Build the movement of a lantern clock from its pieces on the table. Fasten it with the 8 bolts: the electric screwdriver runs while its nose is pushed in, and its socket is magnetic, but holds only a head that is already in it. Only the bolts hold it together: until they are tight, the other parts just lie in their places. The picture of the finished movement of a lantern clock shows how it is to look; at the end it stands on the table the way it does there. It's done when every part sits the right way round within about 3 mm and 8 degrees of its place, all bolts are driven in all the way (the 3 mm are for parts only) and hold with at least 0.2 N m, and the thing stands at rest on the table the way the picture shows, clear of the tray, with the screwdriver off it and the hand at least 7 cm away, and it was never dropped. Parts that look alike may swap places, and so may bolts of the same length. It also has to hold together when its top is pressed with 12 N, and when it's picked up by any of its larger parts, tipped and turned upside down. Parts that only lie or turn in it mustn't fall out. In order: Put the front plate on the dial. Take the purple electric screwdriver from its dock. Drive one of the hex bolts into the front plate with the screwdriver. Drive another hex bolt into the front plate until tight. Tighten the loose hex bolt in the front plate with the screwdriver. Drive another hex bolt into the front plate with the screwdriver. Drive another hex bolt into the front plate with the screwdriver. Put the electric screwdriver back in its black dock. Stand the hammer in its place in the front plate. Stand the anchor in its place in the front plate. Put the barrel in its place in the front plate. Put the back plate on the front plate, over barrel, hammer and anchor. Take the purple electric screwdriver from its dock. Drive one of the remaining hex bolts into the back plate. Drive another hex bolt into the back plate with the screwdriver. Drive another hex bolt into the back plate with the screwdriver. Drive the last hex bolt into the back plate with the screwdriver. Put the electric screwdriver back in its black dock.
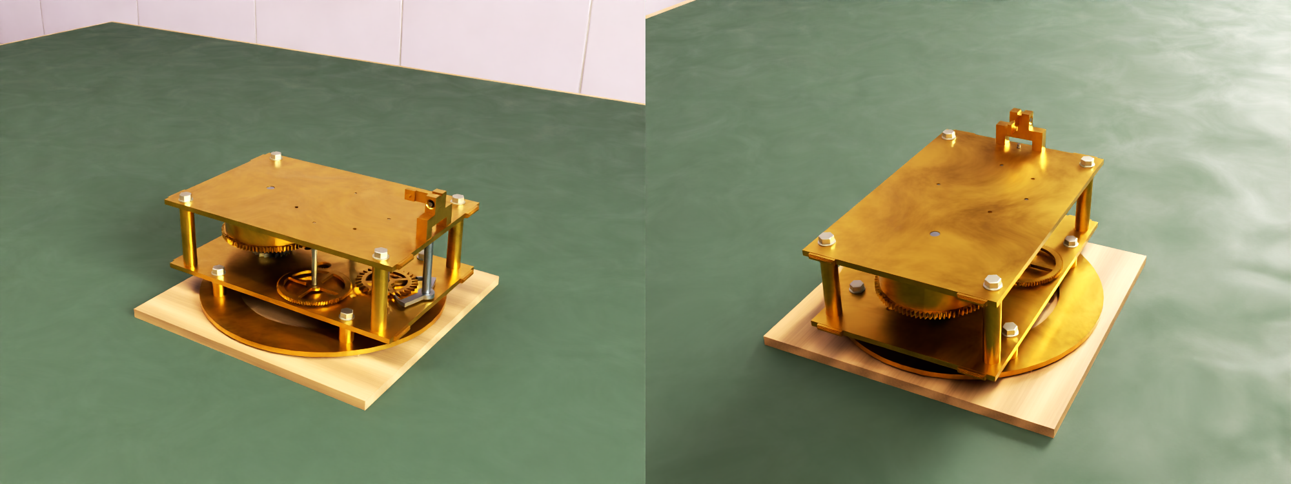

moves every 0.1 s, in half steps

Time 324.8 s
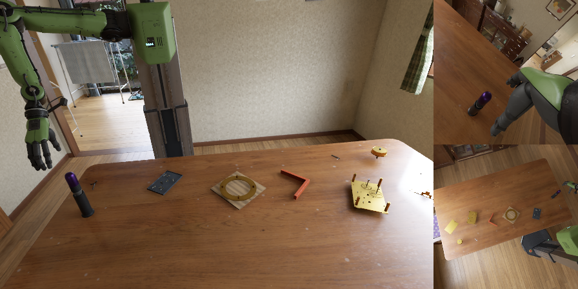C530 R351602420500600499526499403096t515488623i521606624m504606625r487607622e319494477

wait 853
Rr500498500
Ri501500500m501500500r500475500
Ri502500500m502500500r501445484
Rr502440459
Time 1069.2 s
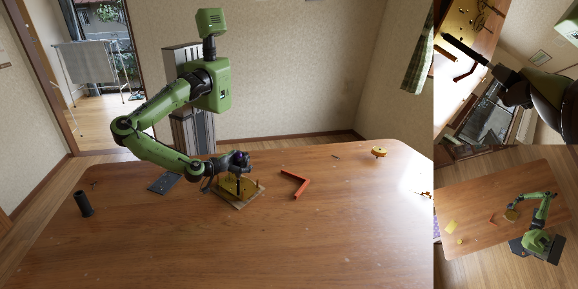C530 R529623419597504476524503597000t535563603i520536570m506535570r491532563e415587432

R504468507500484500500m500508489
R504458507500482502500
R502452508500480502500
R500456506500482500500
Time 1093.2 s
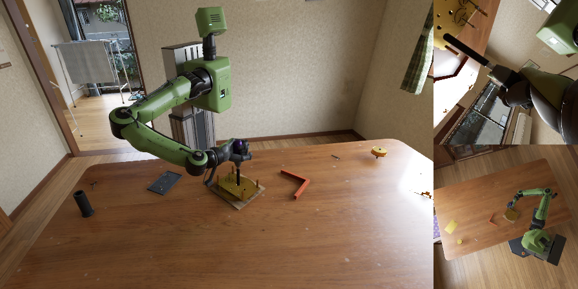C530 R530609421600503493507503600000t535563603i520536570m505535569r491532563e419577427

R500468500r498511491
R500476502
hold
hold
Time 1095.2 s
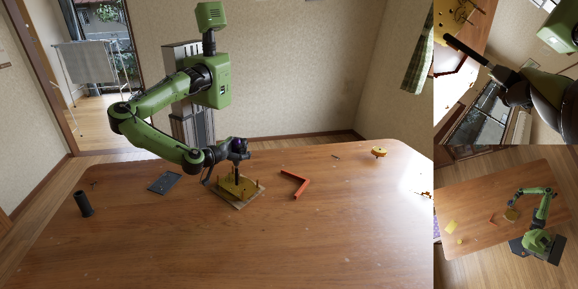C530 R527607415600504491509503600000t535563603i520536570m505535570r491532563e419573427

R469508429500510502500
R463508419500512502500
R458508416500514500500i501510486
R453510413500516500500r498511491
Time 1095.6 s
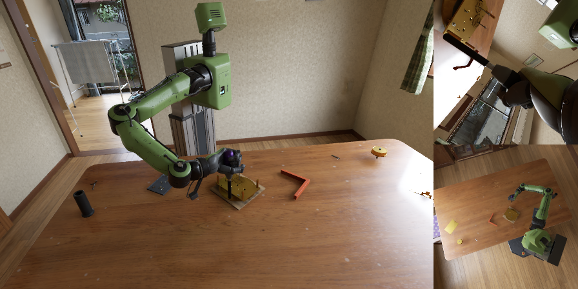C530 R519609398598504483517503598000t535563603i520536570m505535570r491532563e419575428

R451506413500518502500m500508488
R449506416500520502500
R448502418500522502500
R447502421499522502500r499511491
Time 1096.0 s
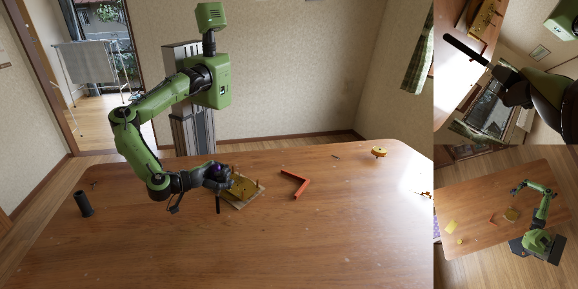C530 R507610380595505469531503595000t535563603i520536570m505535569r490532563e418577428

R445504421499524502500
R442502420499528502500m501508489
R441500422499528502500
R439498425499528502500
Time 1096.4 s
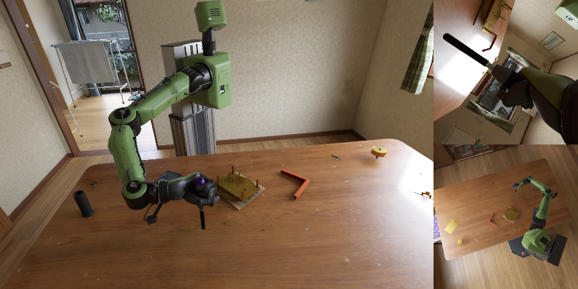C530 R494610363588505452548504588000t535563603i520536570m506535569r490532563e418578429

R439498425500530500500
R437496425500530500500
R434498428500530500500r500511491
R436498434500530500500
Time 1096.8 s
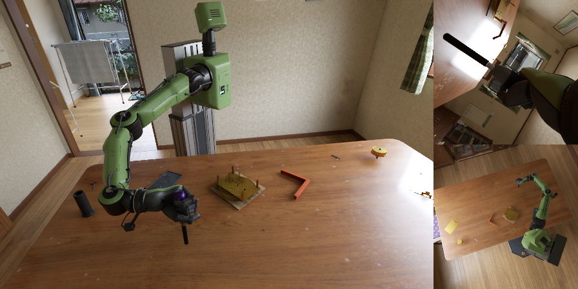C530 R480610347576505435565504576000t535563603i520536570m506535569r491532563e419581429

R439496439500530500500
R445492448500528500500
R457494461500524500500m500508489
R468498471500518500500
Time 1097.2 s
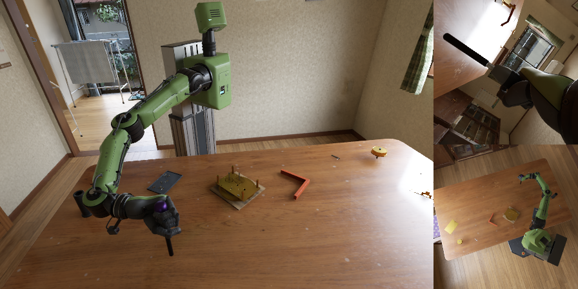C530 R469609337563504422578504563000t535563603i520536570m506535569r491532563e420582429

R479498483500512500500
R489500488
R497496495500504500500i502509486r499511490
R500498500
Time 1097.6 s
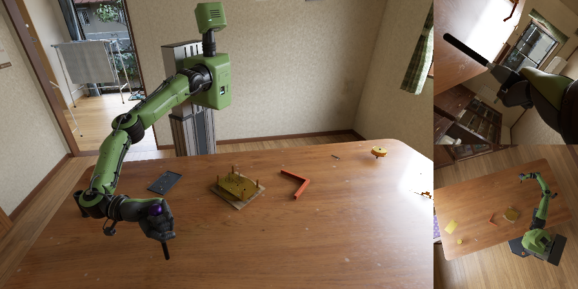C530 R466609335560504420580503560000t535563603i520536570m506535569r491532563e420583428

Rm499508489
hold
hold
Rr498511491
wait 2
B497500500
Rm500508489 B488500500
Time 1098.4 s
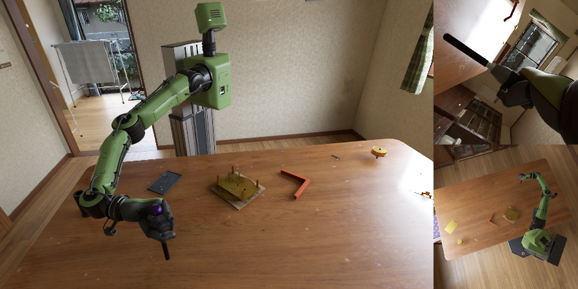C530 R466609335559504420580504560000t535563603i520536570m505535569r490532563e420583429

Rr499511491 B474500500
B461500500
B450500500
B442500500
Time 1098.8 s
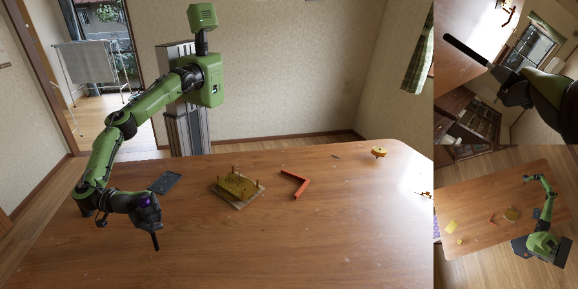C530 R455609344559504420580504560000t535563603i520536570m505535569r490532563e409583438

B437500500
B436500500
Rm501508489 B438500500
B442500500
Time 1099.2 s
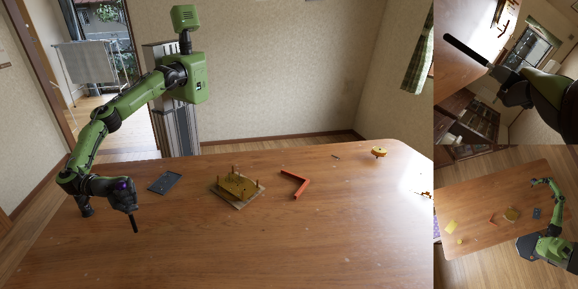C530 R434609361560503420580503560000t535563603i520536570m505535569r491532563e388583454

B450500500
B461500501
Rr500511491 B474500501
R504500499502500501500i501510486 B487500500
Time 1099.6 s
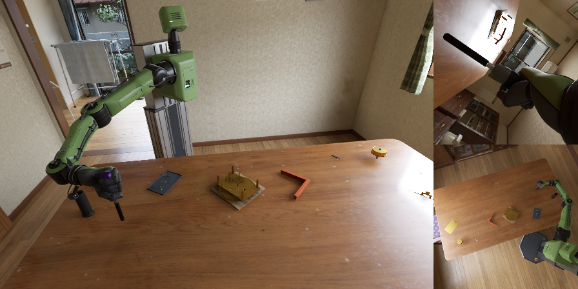C530 R420609372560503420580503560000t535563603i520536570m506535569r491532563e375583465

R508500498 B497500503
R516498500m500508489 B501500509
R532498504500498500500 B501500518
R544496509500496500500 B500500527
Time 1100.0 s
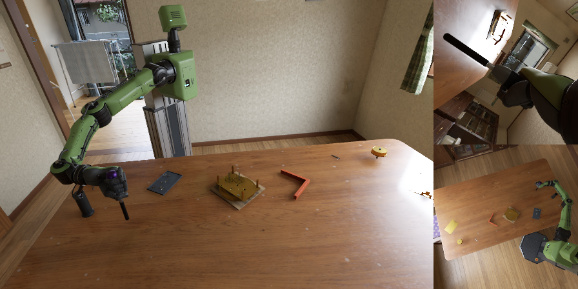C530 R428609372562504422578503562000t535563603i520536570m506535569r491532563e377582464

R551494512500494502500r499511491 B500500536
R553492513500494502500m499508489 B500500543
R550494516 B500500550
R544492518500496500500 B500500556
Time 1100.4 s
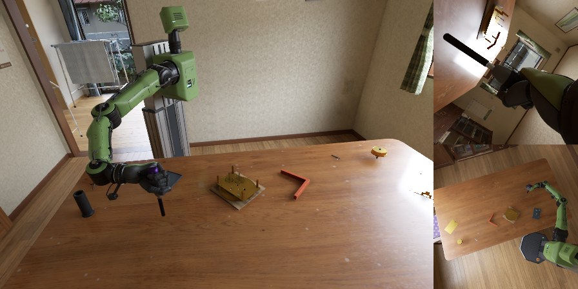C530 R463608376573504432568504573000t535563603i520536570m505535569r491532563e391582458

R538494521 B500500563
R534496520502496501500r498511491 B500500568
R530492519 B500500573
R524494523500498500500 B500500577
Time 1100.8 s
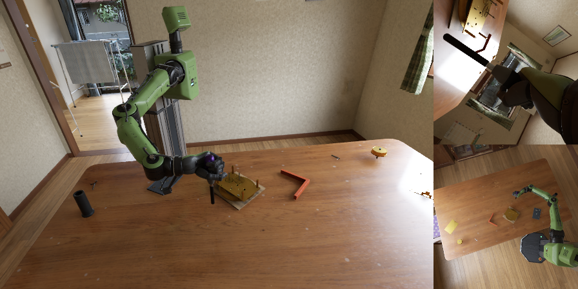C530 R508607390586504450550503586000t535563603i520536570m505535569r490532563e415582451

R521494524500498500500 B500500580
R516494521m500508489 B500500583
R512498515500498502500 B500500585
R510496514 B500500587
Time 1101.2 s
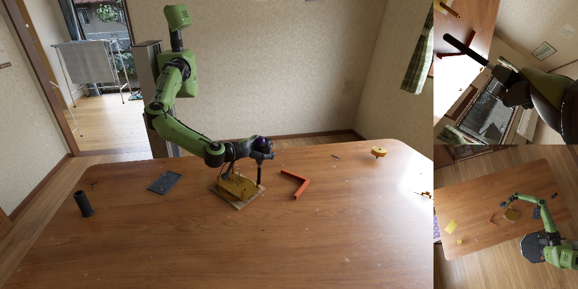C530 R553607418596503473527503596000t535563603i520536570m505535569r490532563e445582450

R507496511m501508489r499511492 B500500586
R501496506500498500500 B500500586
B500500584
R497498497 B500500582
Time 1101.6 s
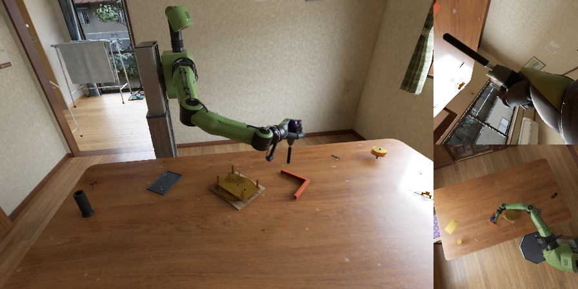C530 R589607454600503499501503600000t535563603i520536570m506535569r490533563e476582457

R496498491500502502500 B500500578
R495500487 B500500575
R495500481i502509487m500508489r500511491 B500500570
R494500477500502500500 B500500565
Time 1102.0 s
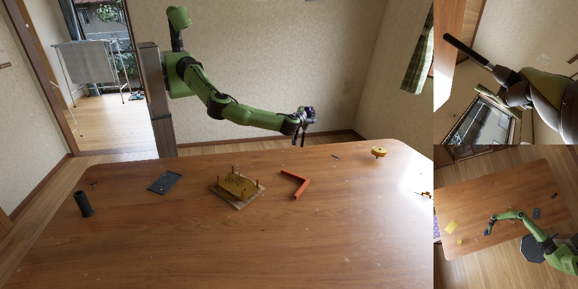C530 R613607487598503520480503598000t535563603i520537570m506535569r491533563e502582469

R495500472500502500500 B500500559
R496502468499504502500 B500500552
R495502464499504502500 B500500545
R495502458500504502500 B500500537
